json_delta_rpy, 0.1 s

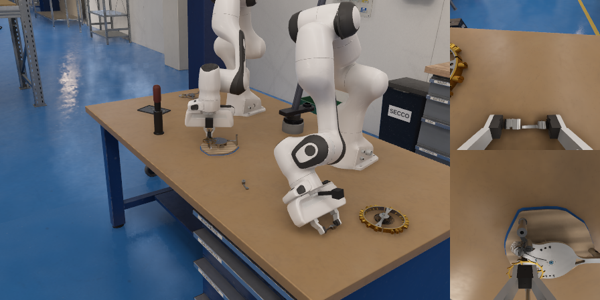R 436 -40 61, 0 0 -100, -84 54 0, 0. L 463 667 16, -6 74 -67, 100 8 0, 54. Camera 1313 1358 713, -52 -76 -40, -83 56 2

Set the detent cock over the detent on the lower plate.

{"right": {"grip": 0.03}, "left": {"grip": 0.55}}
